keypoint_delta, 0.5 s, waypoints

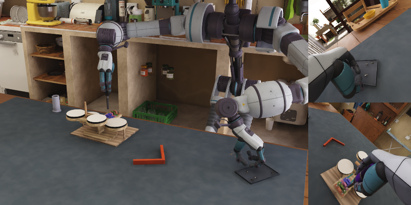R -223 571 1657, 0 100 1, -10 1 -100, 25, tips 22 36 153, 34 80 154, 9 82 154. L 381 762 1245, 0 100 -4, -87 2 49, 0, tips 24 -45 133, 27 -72 136, 8 -54 93. Base. Camera 1547, 0 37 93, 100 0 0

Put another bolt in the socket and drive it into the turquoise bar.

R500499500498500485501500514t501526491i498489497m499485494 L491522481501500500501500501i500500500m500500500 B500500500
